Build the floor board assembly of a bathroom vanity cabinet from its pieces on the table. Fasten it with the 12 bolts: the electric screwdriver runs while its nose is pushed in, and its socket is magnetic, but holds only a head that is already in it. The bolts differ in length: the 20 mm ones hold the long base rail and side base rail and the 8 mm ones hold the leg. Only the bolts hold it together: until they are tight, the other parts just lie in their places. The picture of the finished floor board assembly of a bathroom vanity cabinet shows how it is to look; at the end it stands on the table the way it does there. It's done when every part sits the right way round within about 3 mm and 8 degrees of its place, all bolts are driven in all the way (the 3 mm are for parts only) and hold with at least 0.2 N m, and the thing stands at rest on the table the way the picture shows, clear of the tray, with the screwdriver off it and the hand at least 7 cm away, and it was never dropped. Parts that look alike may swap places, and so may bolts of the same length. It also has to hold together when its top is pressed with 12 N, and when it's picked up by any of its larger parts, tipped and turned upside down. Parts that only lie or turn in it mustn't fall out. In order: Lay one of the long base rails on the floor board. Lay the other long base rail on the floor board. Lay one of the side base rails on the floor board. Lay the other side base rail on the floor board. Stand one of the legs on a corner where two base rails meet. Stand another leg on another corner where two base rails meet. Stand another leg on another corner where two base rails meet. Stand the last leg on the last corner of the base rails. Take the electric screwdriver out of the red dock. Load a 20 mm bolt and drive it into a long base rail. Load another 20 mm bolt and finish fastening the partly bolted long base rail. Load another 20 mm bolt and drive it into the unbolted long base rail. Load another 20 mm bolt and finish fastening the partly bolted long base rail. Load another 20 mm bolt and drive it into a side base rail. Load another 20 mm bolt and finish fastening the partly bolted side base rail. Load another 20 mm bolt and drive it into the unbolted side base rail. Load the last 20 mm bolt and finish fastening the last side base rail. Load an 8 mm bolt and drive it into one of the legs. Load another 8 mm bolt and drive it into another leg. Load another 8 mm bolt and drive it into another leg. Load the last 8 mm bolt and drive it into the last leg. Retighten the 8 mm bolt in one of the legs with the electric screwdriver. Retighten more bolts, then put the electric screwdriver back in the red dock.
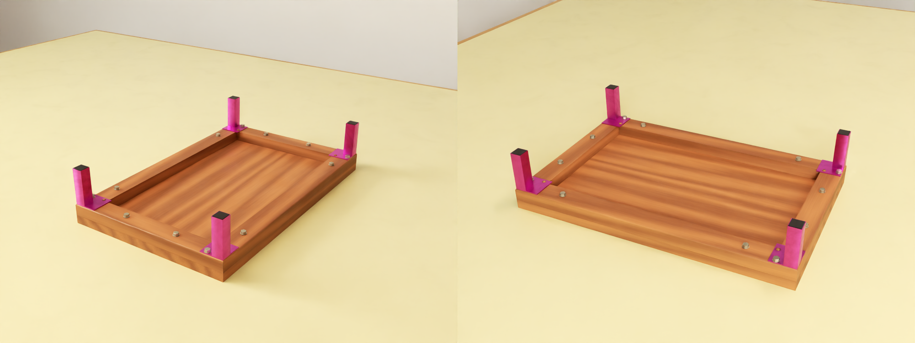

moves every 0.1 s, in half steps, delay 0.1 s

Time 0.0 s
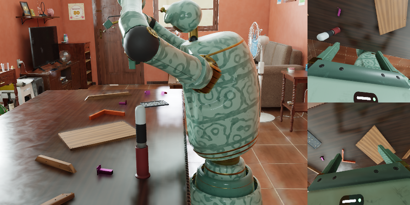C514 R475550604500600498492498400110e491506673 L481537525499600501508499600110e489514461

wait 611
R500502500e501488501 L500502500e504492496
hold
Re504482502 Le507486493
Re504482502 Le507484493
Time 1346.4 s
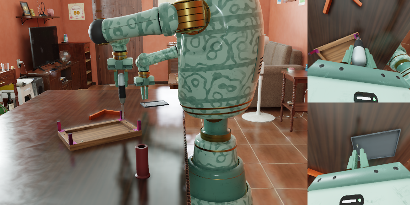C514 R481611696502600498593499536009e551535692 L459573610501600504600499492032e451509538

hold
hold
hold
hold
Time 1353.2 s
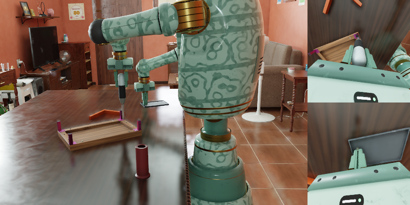C514 R482619696502600498594498533002e549538689 L459573610501600504600499492032e451509538

hold
hold
hold
hold
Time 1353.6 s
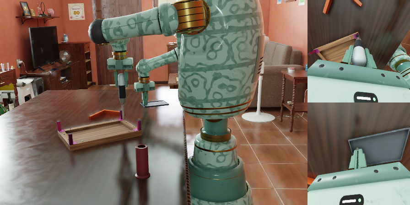C514 R482619696502600498594498533002e549538689 L459573610501600504600499492032e451509538

hold
hold
hold
hold
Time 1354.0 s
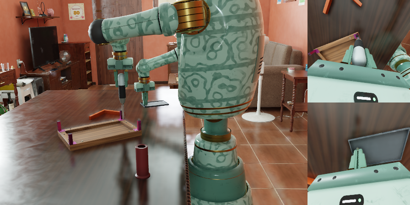C514 R482619696502600498594498533002e549538689 L459573610501600504600499492032e451509538

hold
hold
hold
hold
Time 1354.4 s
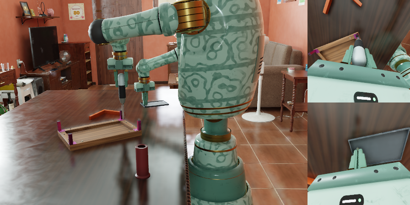C514 R482619696502600498594498533002e549538689 L459573610501600504600499492032e451509538

hold
hold
hold
hold
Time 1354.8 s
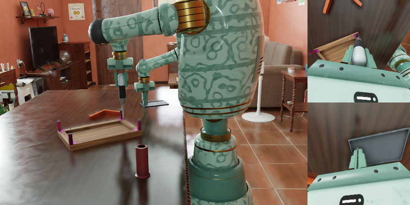C514 R482619696502600498594498533002e549538689 L459573610501600504600499492032e451509538

hold
hold
hold
hold
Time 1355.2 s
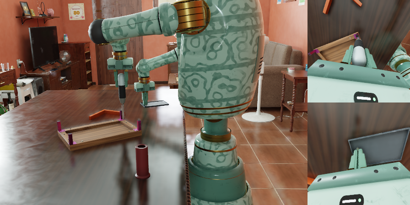C514 R482619696502600498594498533002e549538689 L459573610501600504600499492032e451509538

hold
hold
hold
hold
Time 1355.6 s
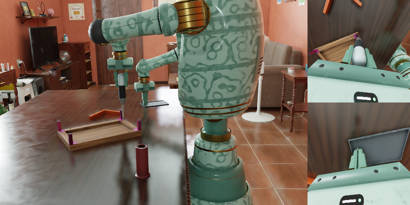C514 R482619696502600498594498533002e549538689 L459573610501600504600499492032e451509538

hold
hold
hold
hold
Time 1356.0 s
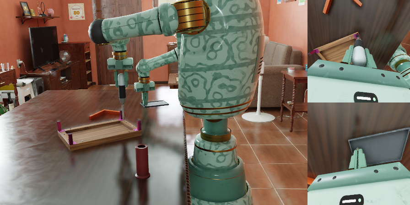C514 R482619696502600498594498533002e549538689 L459573610501600504600499492032e451509538

hold
hold
hold
hold
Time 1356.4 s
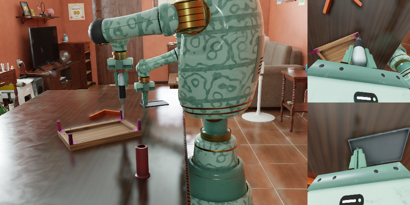C514 R482619696502600498594498533002e549538689 L459573610501600504600499492032e451509538

hold
hold
hold
hold
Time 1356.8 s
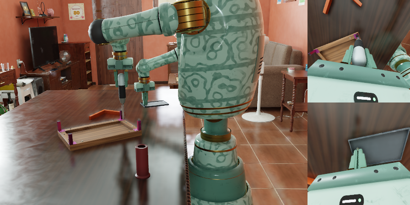C514 R482619696502600498594498533002e549538689 L459573610501600504600499492032e451509538

hold
hold
hold
hold
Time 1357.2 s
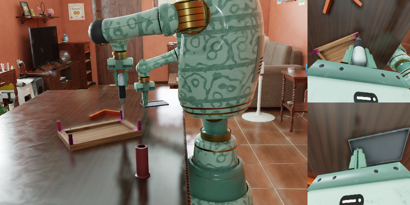C514 R482619696502600498594498533002e549538689 L459573610501600504600499492032e451509538

hold
hold
hold
R500496500
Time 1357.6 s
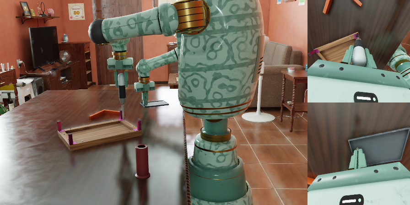C514 R482619696502600498594498533002e549538689 L459573610501600504600499492032e451509538

R500488500
R499478496500498503500
R495466483500492506500
R493462466504484510500
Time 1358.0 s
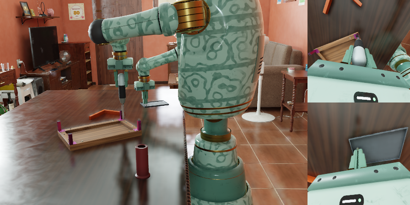C514 R482617695501600499594499534002e551537690 L459573610501600504600499492032e451509538

R490472442506472519500
R488482422507464523500
R486488410507458526500
R484488406509456527500
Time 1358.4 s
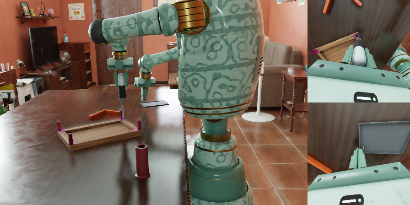C514 R480610683489599502585508552002e556536692 L459573610501600504600499492032e451509538

R482488400510456529500
R482486400509458527500
R483486399507456529500
R483486402507456529500
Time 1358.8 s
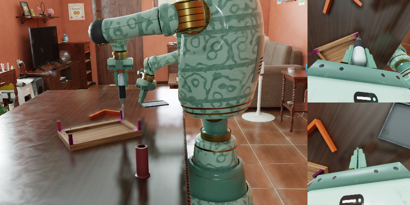C514 R476608662468595503561519577002e559540691 L459573610501600504600499492032e451509538

R485486397510456529500
R483484396510458529500
R483486399507458529500
R482486400507456529500e493532471
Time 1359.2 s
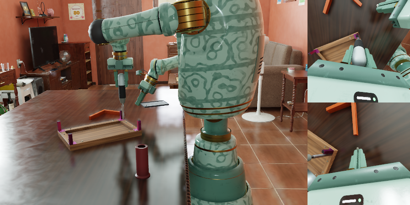C514 R473604640449586495528522594002e559545686 L459573610501600504600499492032e451509538

R486484399510456529500
R489482399510456529500
R490486400509456527500
R490488400507458529500
